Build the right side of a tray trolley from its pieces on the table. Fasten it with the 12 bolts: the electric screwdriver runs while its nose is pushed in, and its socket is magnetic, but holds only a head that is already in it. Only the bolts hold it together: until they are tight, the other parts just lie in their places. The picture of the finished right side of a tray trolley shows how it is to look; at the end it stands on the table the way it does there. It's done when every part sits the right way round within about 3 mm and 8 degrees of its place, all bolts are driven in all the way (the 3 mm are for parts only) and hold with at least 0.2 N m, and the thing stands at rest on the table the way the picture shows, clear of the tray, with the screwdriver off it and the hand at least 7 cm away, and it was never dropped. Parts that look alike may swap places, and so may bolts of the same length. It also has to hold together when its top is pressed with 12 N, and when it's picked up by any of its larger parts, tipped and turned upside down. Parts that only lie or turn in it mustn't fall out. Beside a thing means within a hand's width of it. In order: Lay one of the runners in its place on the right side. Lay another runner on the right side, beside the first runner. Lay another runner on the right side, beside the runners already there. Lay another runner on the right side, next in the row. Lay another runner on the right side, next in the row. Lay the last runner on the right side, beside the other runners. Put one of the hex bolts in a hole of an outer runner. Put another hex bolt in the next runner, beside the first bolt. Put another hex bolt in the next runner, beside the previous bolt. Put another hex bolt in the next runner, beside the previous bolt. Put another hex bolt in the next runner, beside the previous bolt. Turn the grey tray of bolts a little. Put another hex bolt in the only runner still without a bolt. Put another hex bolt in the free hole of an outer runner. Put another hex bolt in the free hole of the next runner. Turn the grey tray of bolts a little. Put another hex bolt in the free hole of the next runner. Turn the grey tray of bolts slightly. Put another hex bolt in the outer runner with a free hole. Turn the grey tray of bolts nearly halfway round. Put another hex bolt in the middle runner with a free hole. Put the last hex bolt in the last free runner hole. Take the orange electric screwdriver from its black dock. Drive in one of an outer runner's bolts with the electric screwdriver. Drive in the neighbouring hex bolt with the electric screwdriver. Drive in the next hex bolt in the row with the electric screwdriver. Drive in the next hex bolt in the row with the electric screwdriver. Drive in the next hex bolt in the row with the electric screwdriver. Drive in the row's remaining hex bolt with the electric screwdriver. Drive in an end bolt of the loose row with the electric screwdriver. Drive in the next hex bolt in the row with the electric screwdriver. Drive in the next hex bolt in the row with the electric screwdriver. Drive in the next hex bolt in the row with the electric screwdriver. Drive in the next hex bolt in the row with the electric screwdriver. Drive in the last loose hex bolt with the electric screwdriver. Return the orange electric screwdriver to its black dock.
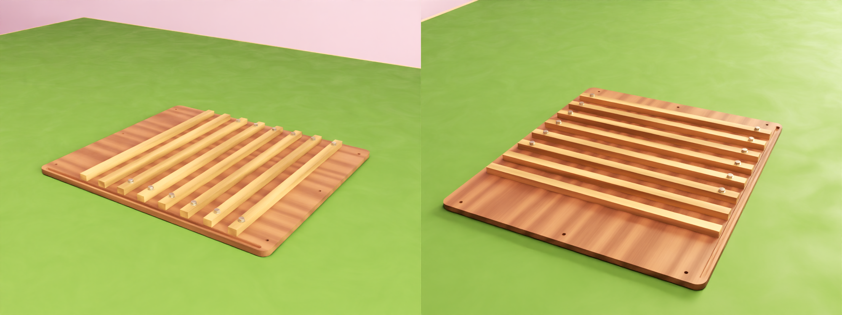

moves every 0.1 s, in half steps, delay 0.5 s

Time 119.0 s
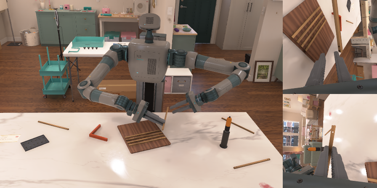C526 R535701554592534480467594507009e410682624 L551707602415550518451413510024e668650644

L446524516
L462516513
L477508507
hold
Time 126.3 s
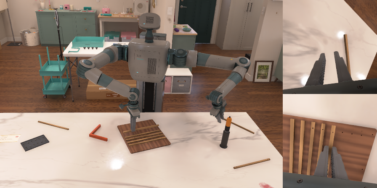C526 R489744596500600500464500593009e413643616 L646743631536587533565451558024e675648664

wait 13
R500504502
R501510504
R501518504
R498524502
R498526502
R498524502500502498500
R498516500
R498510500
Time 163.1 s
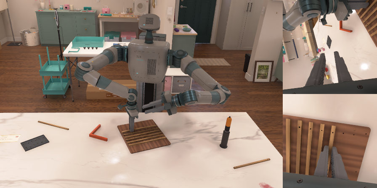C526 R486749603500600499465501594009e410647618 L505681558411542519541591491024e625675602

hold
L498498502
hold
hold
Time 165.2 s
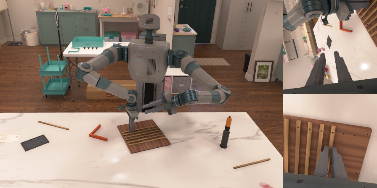C526 R486751603500600500464500593009e410649618 L505681558411542519541591491024e625675602

R500482502
R498474502
R498462502
R497454503
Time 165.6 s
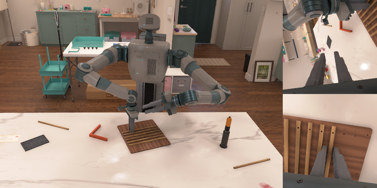C526 R486751603500600500464500593018e410649618 L505681558411542519541591491024e625675601

R497458503e497470503
R498468500
R500482500
hold
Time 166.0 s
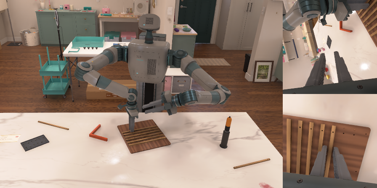C526 R486748603500600500465500593018e410647618 L505681558411542519541591491024e625675602

R498496502
hold
hold
hold
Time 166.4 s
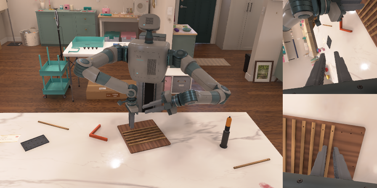C526 R486741603500600499464500593018e409642619 L505681558411542519541591491024e625675602

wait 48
R494498501500498500507
R485498499498492500500
R470496495498484500500
R448494489496472501500
R425490486495460503500
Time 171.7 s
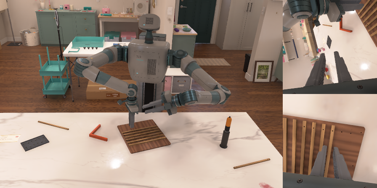C526 R486740603500600500464500593018e409641619 L505681558411542519541591491024e625675602

R400486486493448506500e428476545
R384484487493440506500
R377484489494434508500
R377486493494430508500e417476568
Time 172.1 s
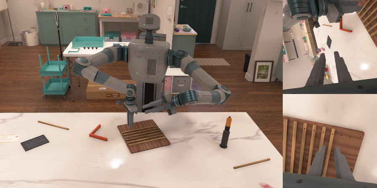C526 R483740602500600499458501591025e407641619 L505681558411542519541591491024e625675602

R378490497492428510500
R379492501492428512500
R381496511493428514500e429486576
R383496518495430513500
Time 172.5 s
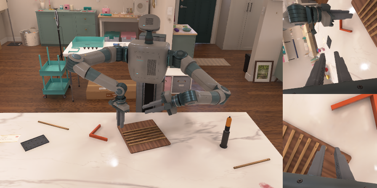C526 R464738599498600494431503572025e394637627 L505681558411542519541591491024e625675601

R385496528495428515500
R387498536495428515500e427518601
R391500545496428517500e427532611
R394504555496430519500e429542621
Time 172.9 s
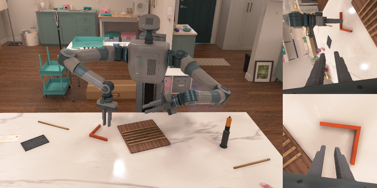C526 R442736598496599488406500535025e379634640 L505681558411542519541591491024e625675601

R397504560496430519500
R400504564496430519500e446540633
R405510571497432521500
R409514576499432523500e464544641
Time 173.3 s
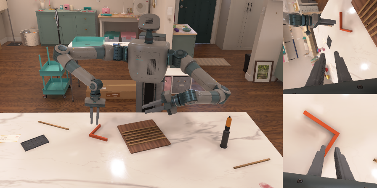C526 R421736603493598483401492490025e365633657 L505681558411542519541591491024e625674602

R413514579499434523500 Le495504497
R422512579499438523500e483534641
R435510574498448519500
R447510565500458516500
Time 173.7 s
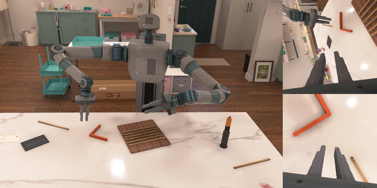C526 R402737613491597476416480449025e353639681 L504681558411542519541591491024e625674602

R459504546501470512500
R474500530500480508500
R487500515
hold
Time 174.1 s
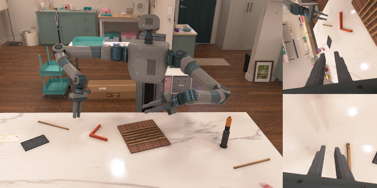C526 R386740627488595471447469421025e347646708 L504681558411542519541591491024e625675601

hold
hold
hold
hold
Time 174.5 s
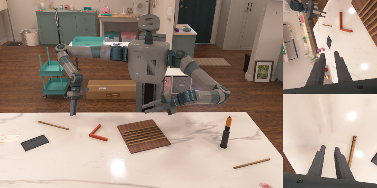C526 R379741635487594469464466413025e347650725 L504681558411542519541591491024e625675601

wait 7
R490500494504500499500
R478502486508500498500
R455506471515500495500
R431510460521498493500
R413512450526498490500
R404512448528498489500
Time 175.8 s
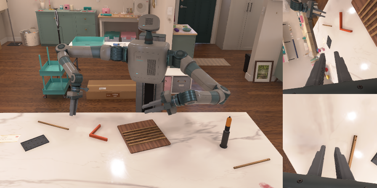C526 R379741635487594469465466413025e347651727 L504681558411542519541591491024e625675601

R406512449528498489500
R416514454524498490500
R436518463519498494500
R455522475514500497500
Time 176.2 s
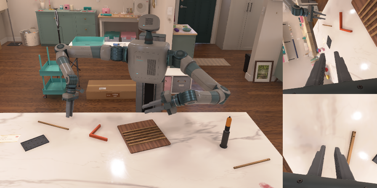C526 R371743631490597477464475410025e347649721 L504681558411542519541591491024e625675601

R477526487
R491526496
R498522500
R500514502
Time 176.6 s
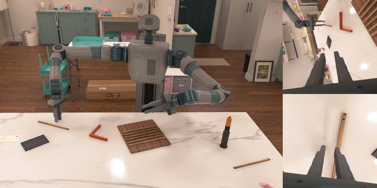C526 R354746621498600494465494407025e347646704 L504681558411542519541591491024e625675601

R502508502
R502502502
hold
hold
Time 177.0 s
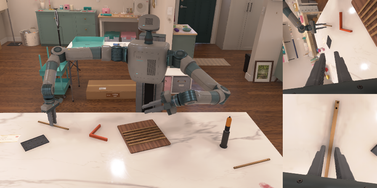C526 R348751618500600501464501407025e349647695 L504681558411542519541591491024e625675601

R502498502500500500476
hold
hold
hold
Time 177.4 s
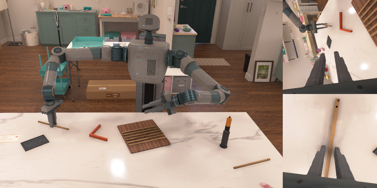C526 R348753618499600500464500407025e349648694 L504681558411542519541591491024e625675601

hold
hold
hold
hold
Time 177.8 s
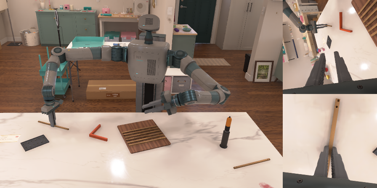C526 R348753618500600500464500407009e349648694 L504681558411542519541591491024e625675601

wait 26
L502498502500500500505
R500494502 L495500507
R500486502 L487502515501500504500
R506472499499502496500 L471506527501500506497
R516458496498506492500 L457510538502500510500
R533446492498514484500 L440514551503500514500
R553440488499522476500 L424520564504500518500
R574440481500532465500 L416522572504500520500
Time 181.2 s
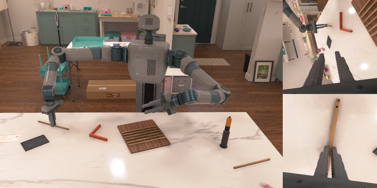C526 R348753618500600500464500407009e349648694 L504681559411542519541591491029e625675601

R592440473500540453500 L411522576504500520500e464556504
R607440467502546446500 L413522575502500520500
R615440464503548442500 L413522575503500522500
R617440463507546439500 L415522577505500521500
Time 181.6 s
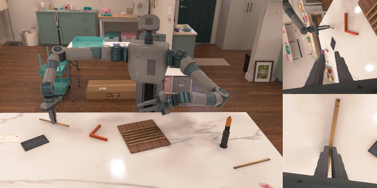C526 R352745617506600499459502409009e349646696 L495683566409536520535593493026e623680602

R615438464511546438500 L415520577505500521500e445562509
R613436464516544437500 L414518575504500520500
R613434464520540436500e505512476 L414518573504500520500
R613434466524536435500 L422518563504500518500
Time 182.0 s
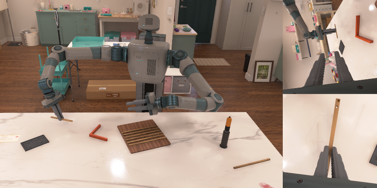C526 R368735612533594495440517422009e348646697 L478688579405524521524597495026e617690602

R615434466526534435500 L432518554504500516500
R614436468530530434500 L450512542503500512500
R610434471532528433500 L466508530502500508500
R608432469532522433500e510530465 L482502519
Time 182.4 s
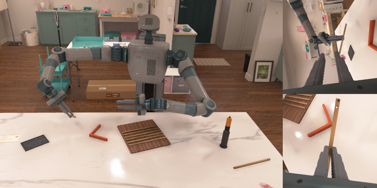C526 R389724605564576488433547443009e349648695 L462692593403511521511599498026e608701604

R605430468534518435500 L494500510500500502500
R596438470531514440500
R581446476529510448500
R560456482522508460500
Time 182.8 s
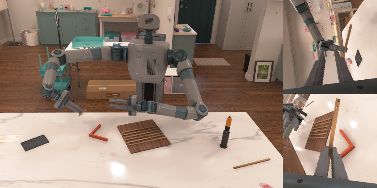C526 R409712599586548484450580467009e350651691 L450695602402502522502600500026e597711607

R542466488516504472500
R525478492508502482500
hold
hold
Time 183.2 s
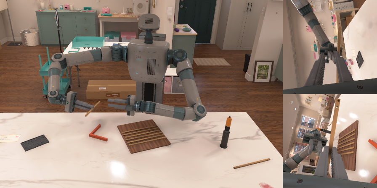C526 R428701593597515480483598490009e352656685 L448695603402500522500600500026e595712608

hold
hold
hold
hold
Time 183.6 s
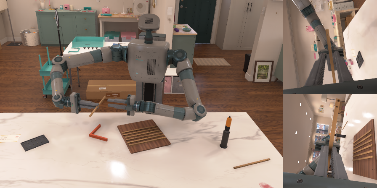C526 R434696591598500479500600500009e353661682 L448695603402500522501600500026e595712608

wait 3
L501498504
L495500505
L488500509
L472498511
L460498513500498502500e463498484
Re501496494 L456496512
L459498511
L471496509500500500500
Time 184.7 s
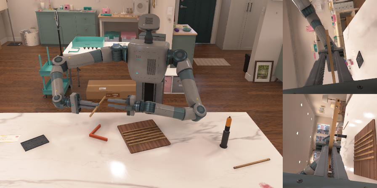C526 R435696591598500479500600500009e353661681 L448695603402500522501600500026e595712608

L483498508
hold
hold
hold
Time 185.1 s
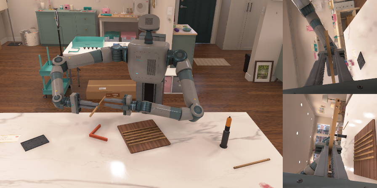C526 R435696591598500479500600500009e353661681 L441696605402500521500600500026e589712606

L502498502500500500474
hold
hold
hold
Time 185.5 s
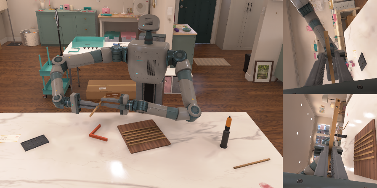C526 R435696591598500479500600500009e353660681 L437695606402500521500600501026e585711604

hold
hold
hold
hold
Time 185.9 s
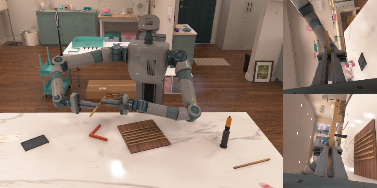C526 R435696591598500479500600500009e353660681 L437695606402500521500600500009e585711604

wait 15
R503496503500500500516
hold
hold
hold
R500498502
R494498501
R485498505502500500500
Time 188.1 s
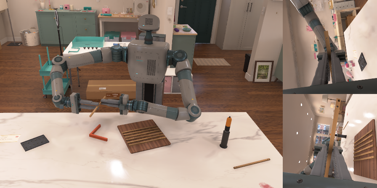C526 R435695591598500479500600500025e353660681 L437696606402500521500600501009e585711604

R477496516505500497500
R474492530510500491500
R476486548518498481500
R484482565529496473500
R498480580541494464500
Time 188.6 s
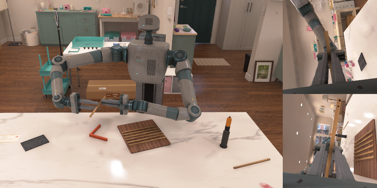C526 R434695591598500479500600500025e353660681 L437695606402500521500600501009e585711604

R509476592548490458500
R516470599551486454500e491506549
R522468598551484454500
R528468588548484456500
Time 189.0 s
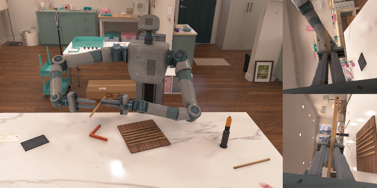C526 R429694595598496479505600506025e352660686 L437695606402500521500600501009e585711604

R537468572539484462500
R550466550529488473500
R562464529518490481500
R574462508e503500477
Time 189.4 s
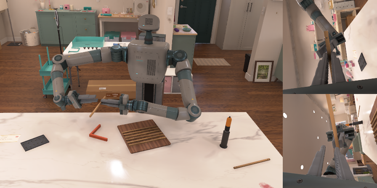C526 R430690611595478480528590534025e349662696 L437695606402500521500600501009e585711604

R577462495503496495500
R569464488
R557468491
R541476493
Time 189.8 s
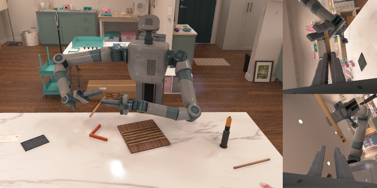C526 R436685625590461480543569558025e348663703 L437695606402500521500600501009e585711604

R528486496
R514492499
hold
hold
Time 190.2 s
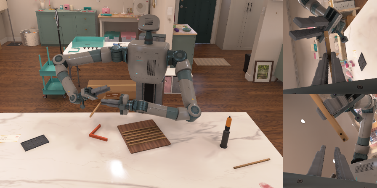C526 R448678625588457481545564563025e349663698 L437695606402500521500600501009e585711604

R502498502
hold
hold
hold
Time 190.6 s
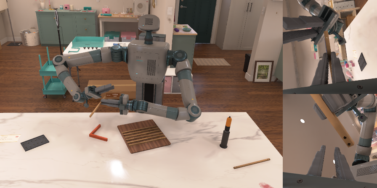C526 R454675623588457481545564563025e350664696 L437695606402500521500600501009e585711604

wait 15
R495502503
R483508508
R463518510
R443526513500500502500
R421536514501500506500
R407544513503500512500e494484536
R400550510505500523500 L505496497503500495500
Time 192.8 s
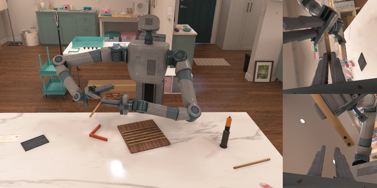C526 R454675623588457481544564563025e350664696 L437695606402500521500600501009e585711604

R399550507508500535500 L512494491508498490500
R399552496511500549500 L522492479518496480500
R397552489512500561500 L528490471526496471500
R396552483513500567500 L536492461534494459500
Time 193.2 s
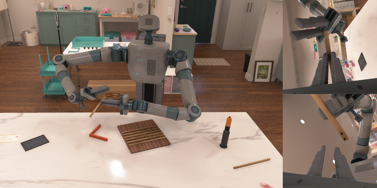C526 R444680625589458481544564563025e349663701 L437695606402500521500600501009e585711604

R393552481514500571500 L543496455542490451500
R391554482516500572500 L549500454545486447500
R388554485516500572500 L554506457547482444500
R386552485516500572500 L553512463547478444500
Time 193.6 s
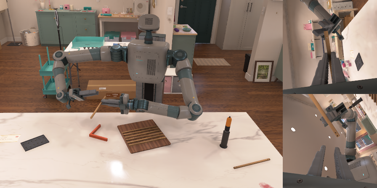C526 R425690626595478479531569566025e347658710 L438695604402505520506600506009e588705601

R384550485516500572500e499470478 L553516470544474443500
R384548485515500575500 L550522478542470443500
R382546488515500575500 L552526486541466444500
R380544488517500574500 L552534494537462446500
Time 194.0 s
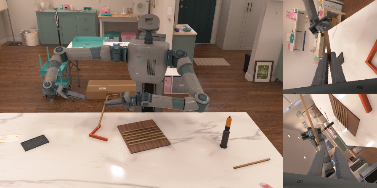C526 R405700623596521479500569572025e347652715 L445695596405527519531590531009e594682591

R378540487517500574500e504474454 L551538501535458447500
R376538487516498572500 L551546507531456448500
R377536489514498573500 L550552513529452446500
R391532490513498565500e507480451 L550556519525450447500
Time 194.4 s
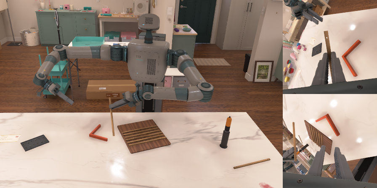C526 R383709620576562483472555579025e347648713 L454698590417553516551562560009e595662587

R409526490513498557500 L549560528521448448500e443452494
R433516493510498543500e507486459 L549566536518446451500
R455508494507498529500 L547570543514444452500
R477506499504500518500 L548582551512440452500e415480497
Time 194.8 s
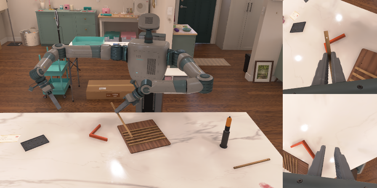C526 R361718617541591491453530583025e347643706 L463705590435575512547528584009e592648585

L547584555506440454500
L543584556502444456500
L539582555502452463500
L529572545500462471500
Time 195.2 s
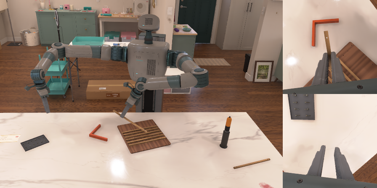C526 R342723615507600498446505584025e348640699 L472716594458591507522503597009e584639584

L520562534499472480500
L513548520499484488500
L507534511499492494500
L505522503e486512501
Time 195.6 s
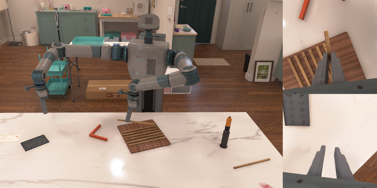C526 R339724615500600500446500584025e349639697 L480732603485599502485496599009e569637583

Re501508496 L502514502
hold
hold
hold
